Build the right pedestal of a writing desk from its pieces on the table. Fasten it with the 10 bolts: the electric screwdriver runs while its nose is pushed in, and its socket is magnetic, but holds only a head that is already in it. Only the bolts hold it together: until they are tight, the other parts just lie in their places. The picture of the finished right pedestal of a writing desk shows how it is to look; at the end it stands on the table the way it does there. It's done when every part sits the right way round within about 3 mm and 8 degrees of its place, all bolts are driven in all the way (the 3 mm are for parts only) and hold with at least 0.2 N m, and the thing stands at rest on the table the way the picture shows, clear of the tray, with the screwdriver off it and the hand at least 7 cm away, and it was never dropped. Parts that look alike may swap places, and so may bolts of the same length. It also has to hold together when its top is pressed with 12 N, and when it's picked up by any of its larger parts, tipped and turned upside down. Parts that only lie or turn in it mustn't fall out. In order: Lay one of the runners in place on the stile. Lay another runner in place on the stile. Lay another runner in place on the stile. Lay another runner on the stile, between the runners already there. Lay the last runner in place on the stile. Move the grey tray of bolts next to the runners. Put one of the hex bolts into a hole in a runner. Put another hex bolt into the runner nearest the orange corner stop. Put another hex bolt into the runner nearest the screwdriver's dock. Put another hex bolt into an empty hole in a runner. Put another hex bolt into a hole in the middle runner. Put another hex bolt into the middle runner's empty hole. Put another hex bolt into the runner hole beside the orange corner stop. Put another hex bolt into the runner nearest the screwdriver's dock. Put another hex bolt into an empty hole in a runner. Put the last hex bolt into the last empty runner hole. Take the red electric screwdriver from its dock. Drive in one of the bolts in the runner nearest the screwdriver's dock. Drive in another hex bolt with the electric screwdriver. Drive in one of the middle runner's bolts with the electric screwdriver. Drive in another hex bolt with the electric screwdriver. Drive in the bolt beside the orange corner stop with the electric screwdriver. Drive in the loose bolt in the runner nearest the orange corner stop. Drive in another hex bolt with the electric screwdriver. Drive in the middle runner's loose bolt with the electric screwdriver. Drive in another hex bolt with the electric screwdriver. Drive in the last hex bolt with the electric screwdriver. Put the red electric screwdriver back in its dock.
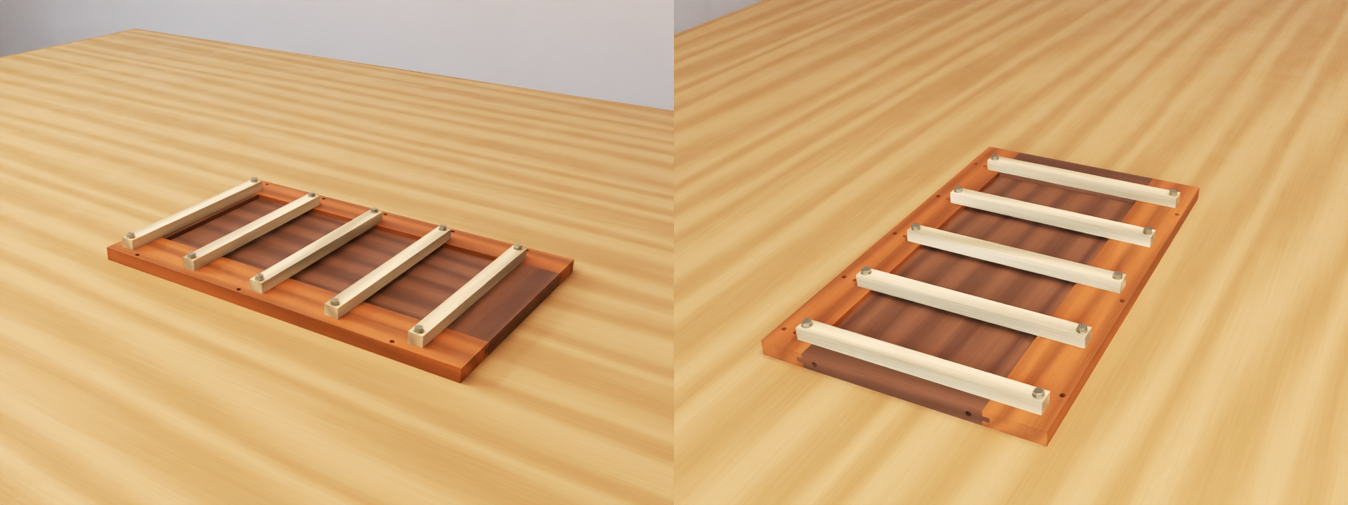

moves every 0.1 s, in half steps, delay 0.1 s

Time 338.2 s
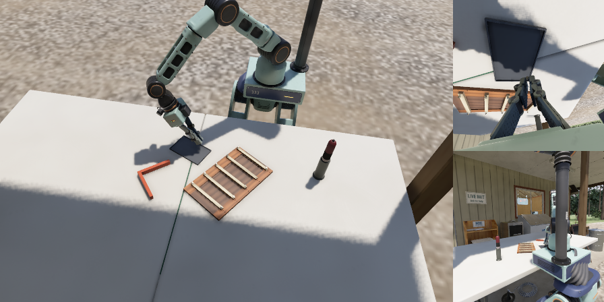C548 R485744482550586490517501598006e505626521

R564492452508518540500
R563496454510518540500
R560498457511516539500
R556500462510514534500
